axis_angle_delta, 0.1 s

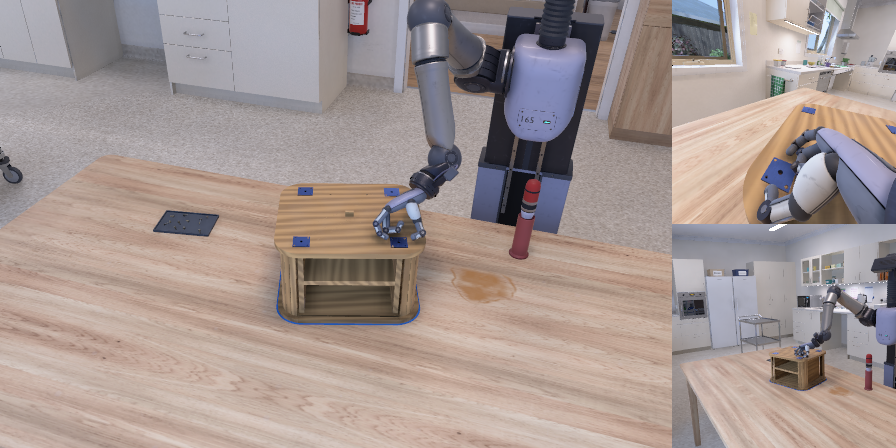R 573 -226 192, 65 21 -73, 31 -95 0, 28, tips 13 11 91, 13 67 91, 5 36 62, -8 34 59. Base. Camera 1573 -42 912, -79 -25 -56, -31 95 1

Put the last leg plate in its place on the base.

position: -1.3 -0.5 1.1; rotation: -0.36 0.93 0.00 7.2; gripper: 2.9; thumb: 0.0 0.0 0.0; index: 0.0 0.0 0.0; middle: 0.0 0.0 0.0; ring: 0.0 0.0 -0.3
base: 0.0 0.0 0.0
